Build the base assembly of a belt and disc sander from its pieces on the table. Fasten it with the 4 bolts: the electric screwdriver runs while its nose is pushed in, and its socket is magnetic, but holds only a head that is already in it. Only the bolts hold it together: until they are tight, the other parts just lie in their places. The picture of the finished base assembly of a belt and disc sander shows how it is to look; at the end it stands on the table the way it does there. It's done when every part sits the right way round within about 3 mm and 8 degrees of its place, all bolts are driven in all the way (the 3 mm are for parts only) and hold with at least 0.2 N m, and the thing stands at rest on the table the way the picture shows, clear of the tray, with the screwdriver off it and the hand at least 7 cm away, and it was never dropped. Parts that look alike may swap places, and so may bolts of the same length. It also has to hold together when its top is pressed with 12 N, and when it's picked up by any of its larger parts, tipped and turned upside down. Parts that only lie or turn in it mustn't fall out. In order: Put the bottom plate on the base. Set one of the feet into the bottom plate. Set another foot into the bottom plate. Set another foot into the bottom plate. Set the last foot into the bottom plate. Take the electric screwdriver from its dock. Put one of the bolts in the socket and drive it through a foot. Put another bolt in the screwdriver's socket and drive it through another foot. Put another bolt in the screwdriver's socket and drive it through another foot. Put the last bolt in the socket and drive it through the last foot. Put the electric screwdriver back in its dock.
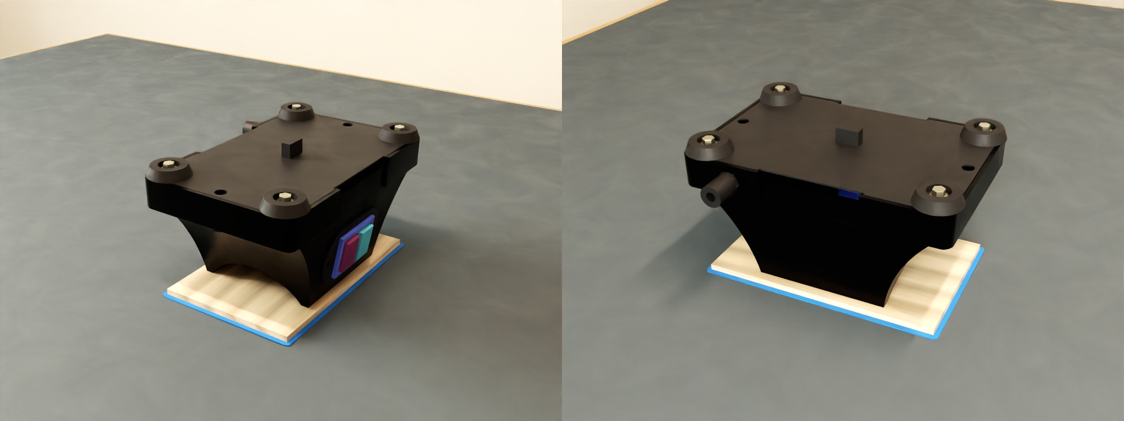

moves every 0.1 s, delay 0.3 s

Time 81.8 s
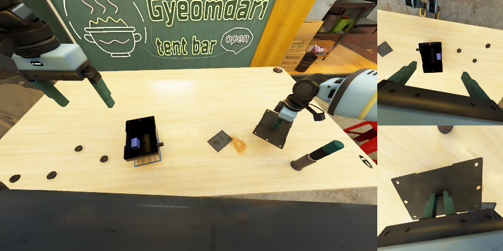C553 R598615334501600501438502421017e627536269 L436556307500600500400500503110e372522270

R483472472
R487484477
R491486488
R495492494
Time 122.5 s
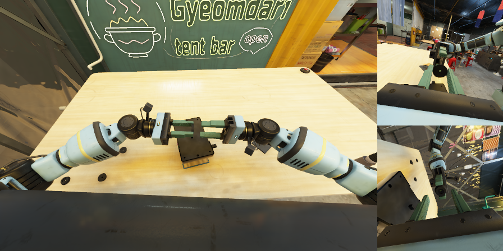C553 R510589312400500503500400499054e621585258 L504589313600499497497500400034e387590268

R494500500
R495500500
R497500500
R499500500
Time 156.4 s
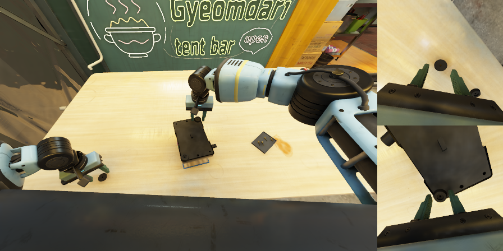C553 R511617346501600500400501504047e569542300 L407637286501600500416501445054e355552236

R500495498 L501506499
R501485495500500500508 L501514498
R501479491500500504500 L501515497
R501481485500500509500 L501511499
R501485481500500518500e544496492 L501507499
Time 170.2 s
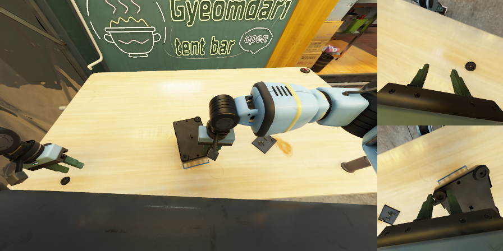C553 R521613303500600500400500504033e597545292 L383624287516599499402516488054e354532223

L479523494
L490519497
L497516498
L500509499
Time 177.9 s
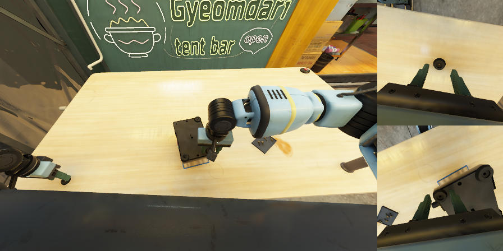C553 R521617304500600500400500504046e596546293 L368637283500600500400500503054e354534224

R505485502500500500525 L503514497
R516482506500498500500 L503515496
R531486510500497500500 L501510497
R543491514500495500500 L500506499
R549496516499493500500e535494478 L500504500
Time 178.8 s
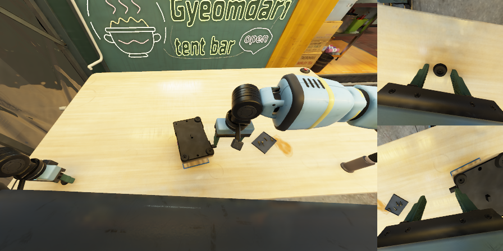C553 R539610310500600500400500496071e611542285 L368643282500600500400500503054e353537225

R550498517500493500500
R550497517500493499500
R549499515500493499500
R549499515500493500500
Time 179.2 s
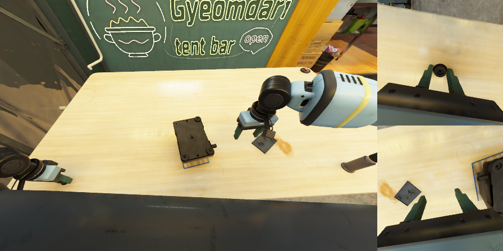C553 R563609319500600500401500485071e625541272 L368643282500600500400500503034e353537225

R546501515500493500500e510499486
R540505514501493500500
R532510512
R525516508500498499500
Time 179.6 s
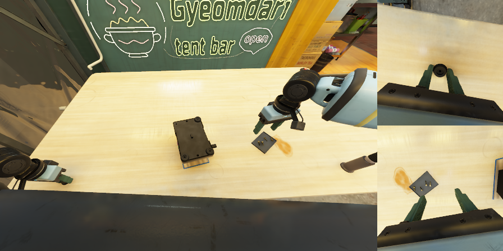C553 R581608325500600499403500476071e630541266 L368643282500600500400500503034e353537225

R516516505
R507515502
R502510500
hold
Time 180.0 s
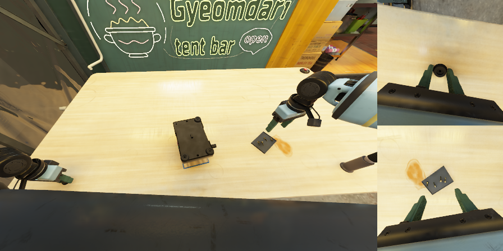C553 R596612330500600500405500469071e632543263 L368644282500600500400500503034e353538226

R499501500
hold
hold
hold
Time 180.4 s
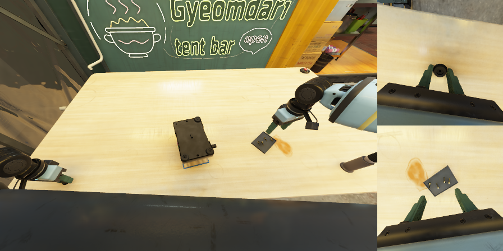C553 R598617330501600500405501469071e632545263 L368644282500600500400500503034e353538226

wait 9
L501498501
L504489503
L511481506
L525479513
L538482519
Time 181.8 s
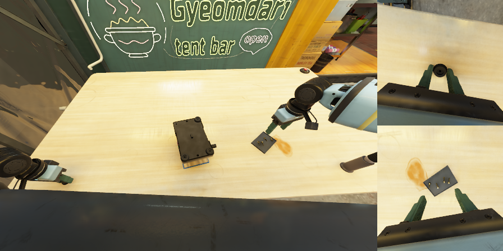C553 R598617330501600500405501469071e632545264 L369643282500600500400500503034e353538226

L545485522
L546487523
L547489523
L548489523
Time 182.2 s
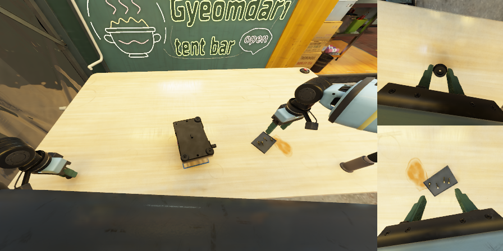C553 R598617330501600500405501469071e632545264 L378635287500600500400500503034e353539227

L548488524
L548488524e516535537
Re500498501 L548487524
L547486524
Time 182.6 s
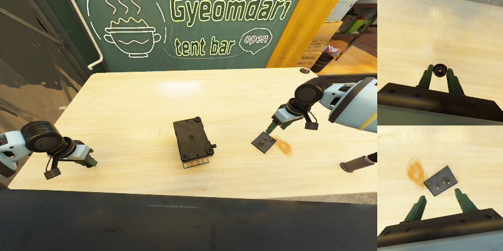C553 R598617330501600500405501469071e632545264 L401629298500600500400500503034e357558240

L548485523
L549487522
L549487523
L549486524
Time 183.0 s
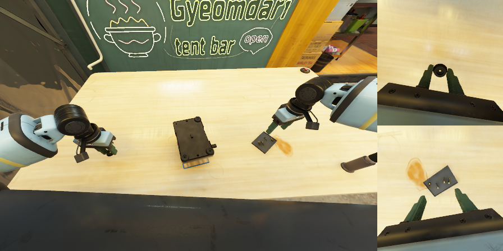C553 R598616330501600500405501469071e632543263 L422623309500600500400500503034e367570258

L548486523e539505540
L548486522e537493540
L548487523e537484539
L548488524501500500500e539483535
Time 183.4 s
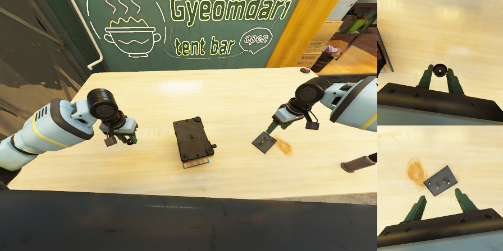C553 R598616330501600500405501469071e632544263 L443617318500600499400500503034e384576276

L547487525
L546488525
L543492522
L538497519
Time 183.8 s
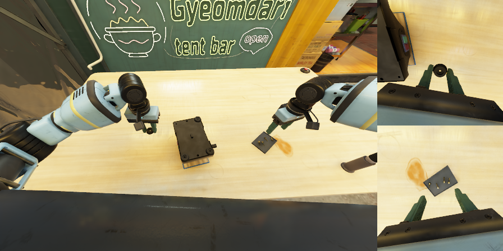C553 R598616330501600500405501469071e632543263 L461612327500600499400500503034e396570288

L529502515
L520507511
L511512506
L504514502
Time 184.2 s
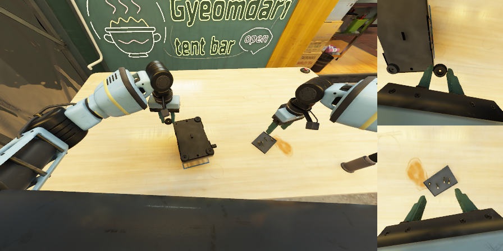C553 R598616330501600500405501469071e632544263 L481608338500600499400500503034e418568298

L501509500
hold
hold
hold
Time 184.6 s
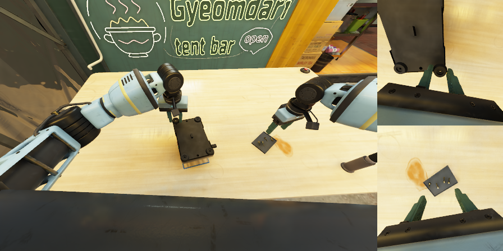C553 R598616330501600500405501469071e632544263 L485613340500600500400500503034e421569298

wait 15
L500501500
L500505499
L501508498
L501508499
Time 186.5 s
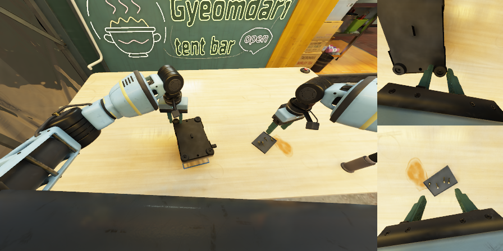C553 R598616330501600500405501469071e632544263 L485613340500600500400500503034e421570298

L500505500
L500504500
L500504500
hold
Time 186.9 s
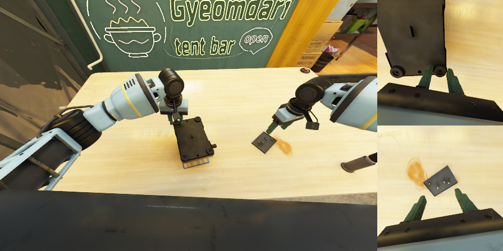C553 R598616330501600500405501469071e632544263 L486616339500600500400500503034e421571297

hold
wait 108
L500502500500500500515
L500502500500500500512
hold
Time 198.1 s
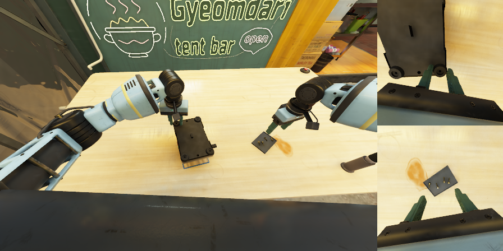C553 R598616330501600500405501469071e632544263 L486617340500600500400500503034e421571297

R501494497500502500500 L497495499
R503484492500505500500 L494485498e493491502
R505471486500509500500 L483477494
R507461481500512500500 L469476487e467488495
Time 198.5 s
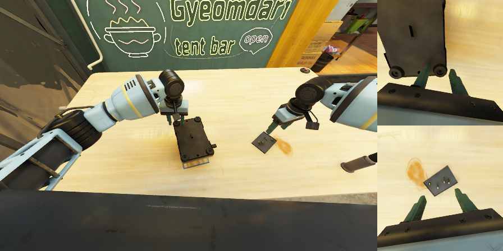C553 R598616330501600500405501469071e632543263 L486617339500600500400500503046e421571297

R507456477500513500500 L457480483e455484490
R505454475500514501500 L452485481
R505459477499513501500 L450488480499500500500
R504466481499511500500 L450489479e454492477
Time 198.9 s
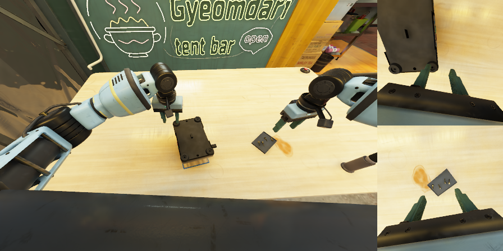C553 R600603323501600500401501483071e637538254 L476608336500600501400500503046e408566295

R503475487499508500500 L452487481
R502484492499505500500 L453487481
R501493496 L459489483
R500498499 L467492486499500500500
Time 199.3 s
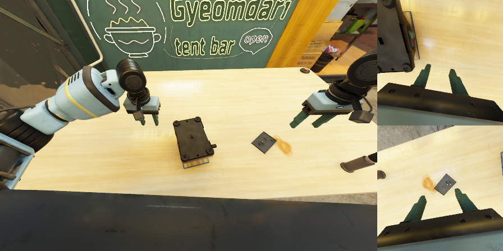C553 R602588315500600500400500499071e640536248 L457603328500600500400500503046e393563288

R500500500500500500500 L477495490
L485497494
L493498498
hold
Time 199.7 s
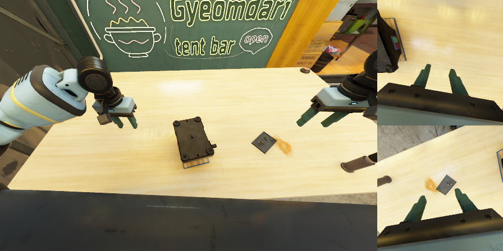C553 R602583313500600500400500504071e641535246 L440598321500600500400500503046e378559277

L500500500
hold
hold
hold
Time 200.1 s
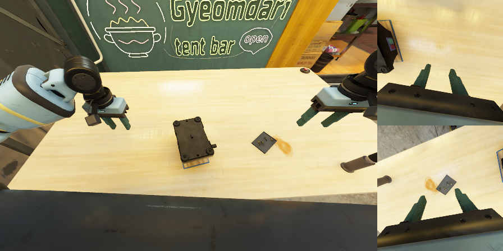C553 R602583313500600500400500504071e641535246 L436597319500600500400500503046e375559274

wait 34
B500499500
B500497500
B500494500
B500492500
B500490500
B500488500
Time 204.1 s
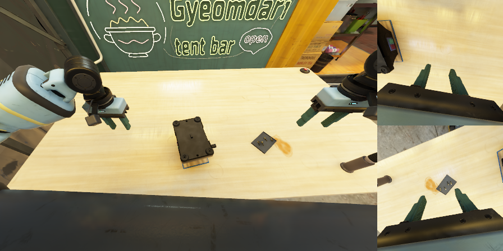C553 R602583313500600500400500504071e640535246 L436597319500600500400500503046e375559274

B500485500
B500484500
B500482500
B500480500
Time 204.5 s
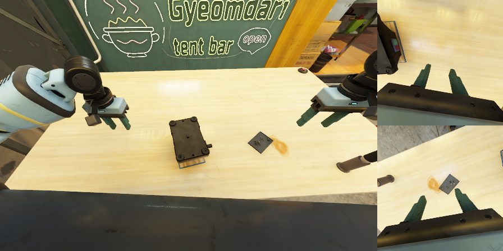C553 R602583313500600500400500504071e640535246 L436597319500600500400500503046e374559274

B500478500
B500476500
B500474500
B500473500
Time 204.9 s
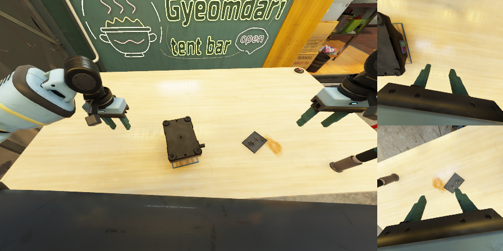C553 R602583313500600500400500504071e640535246 L436597319500600500400500503046e374559274

B500472499
B500470499
B500468500
B500467500
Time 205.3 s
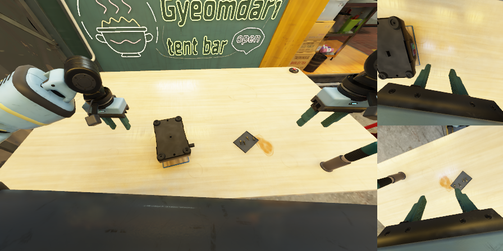C553 R602583313500600500400500504071e639535246 L436597319500600500400500503046e373559274

B500466500
B500464500
B500463500
B500463500
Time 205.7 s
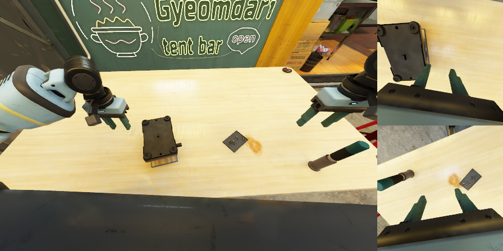C553 R602583313500600500400500504071e639535246 L436597319500600500400500503046e373559274

B500462500
B500461500
B500460499
B500460499
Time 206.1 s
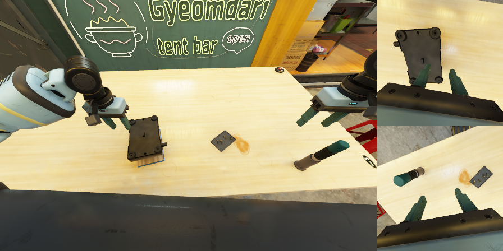C553 R602583313500600500400500504071e638535246 L436597319500600500400500503046e373559274

B500459500
B500459500
B500459500
B500460500
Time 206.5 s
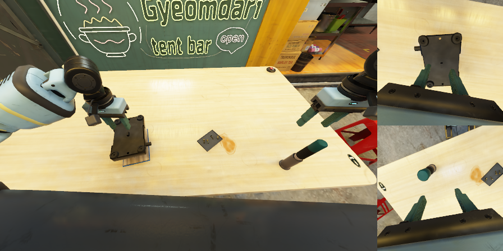C553 R602583313500600500400500504071e638535246 L436597319500600500400500503046e373559274

B500459500
B500459500
B500460500
B500460500
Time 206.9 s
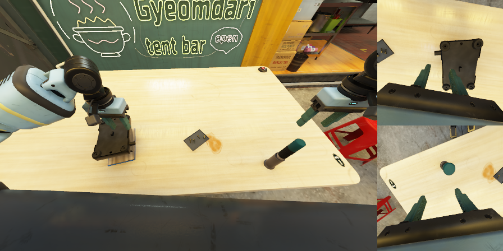C553 R602583313500600500400500504071e638535246 L436597319500600500400500503046e373559274

B500460499
B500461499
B500462500
B500463500
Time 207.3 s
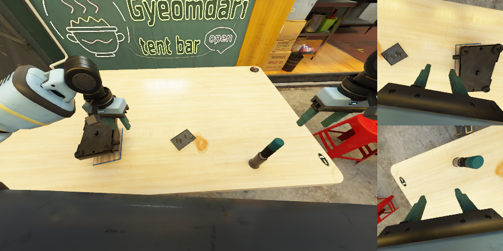C553 R602583313500600500400500504071e638535246 L436597319500600500400500503046e373559274

B500464500
B500465500
B500466500
B500467500
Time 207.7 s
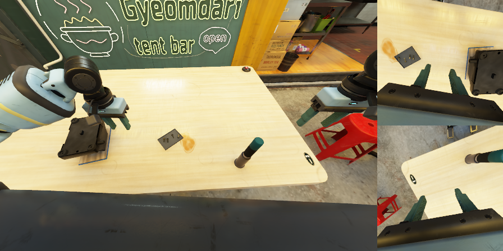C553 R602583313500600500400500504071e640535246 L436597319500600500400500503046e375559274

B500468500
B500470500
B500472499
B500473499
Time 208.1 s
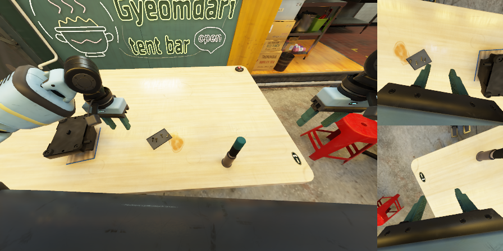C553 R602583313500600500400500504071e640535246 L436597319500600500400500503046e375559274

B500475500
B500477500
B500478500
B500480500
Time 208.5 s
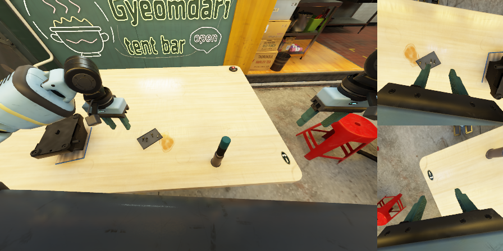C553 R602583313500600500400500504071e639535246 L436597319500600500400500503046e374559274

B500482500
B500484500
B500486500
B500489500
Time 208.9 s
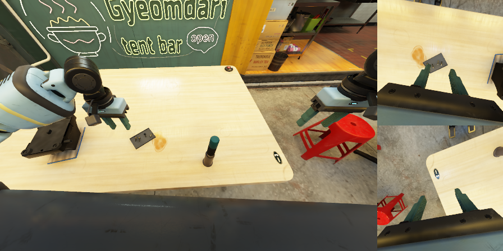C553 R602583313500600500400500504071e640535246 L436597319500600500400500503046e375559274

B500491500
B500493500
B500494500
hold
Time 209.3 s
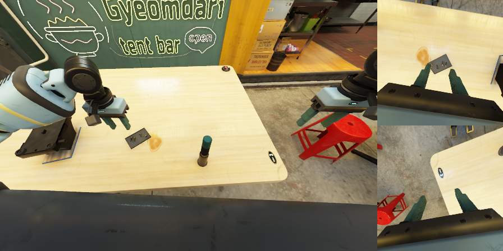C553 R602583313500600500400500504071e640535246 L436597319500600500400500503046e374559274

hold
hold
hold
hold
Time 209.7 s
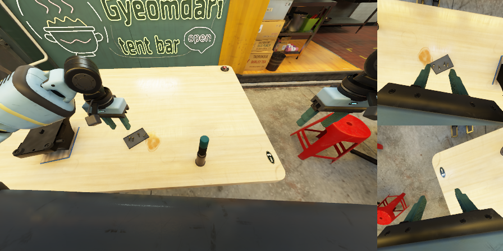C553 R602583313500600500400500504071e640535246 L436597319500600500400500503046e375559274

hold
hold
hold
hold
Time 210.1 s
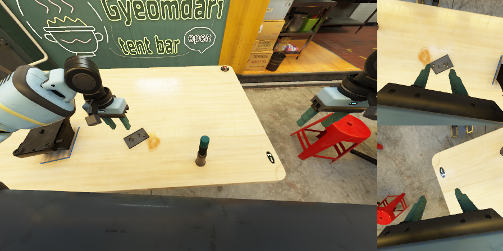C553 R602583313500600500400500504071e640535246 L436597319500600500400500503046e375559274

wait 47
L501500500500500500510
L506498498
L515496497
L527493495e513493516
L538491493e519486522
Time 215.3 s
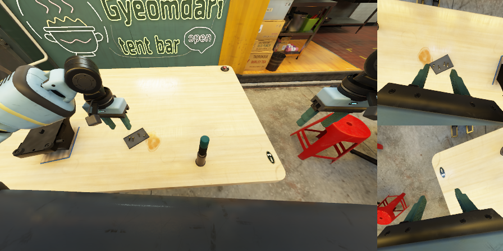C553 R602583313500600500400500504071e641535246 L437597319500600500400500503056e375559275

L545488491e525483526
L548488490e529484528
L548489490e532483527
L547488490
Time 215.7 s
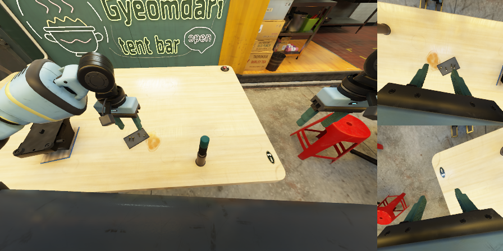C553 R602583313500600500400500504071e641535246 L449594317500600500400500503056e380556281

L547487491e537486522
L546490490e538481521
L547488491
L548488492
